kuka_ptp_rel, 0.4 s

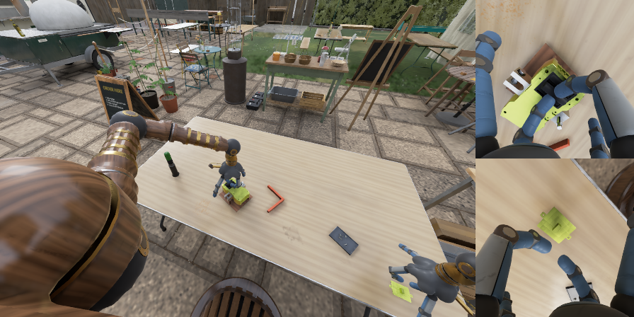R joints 90 84 -123 109 72 -62 -60, 458 -567 813, 0 0 -100, 8 100 0, 22, tips 0 -21 163, 147 0 157, 0 21 163, -146 0 157. L joints 50 86 -119 103 81 -68 -59, 608 287 843, -9 4 -100, 40 92 0, 7, tips 0 13 163, 115 0 177, 0 -13 163, -115 0 177. Torso joints 394. Base. Head 23 46. Camera 111 29 1640, 64 27 -72, 38 -92 0

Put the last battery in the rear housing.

R: GRIP(22.6)
L: PTP_REL {A1 2.55, A2 -0.47, A3 -0.27, A4 2.92, A5 -4.38, A6 3.43, A7 1.87}
L: GRIP(0.0)
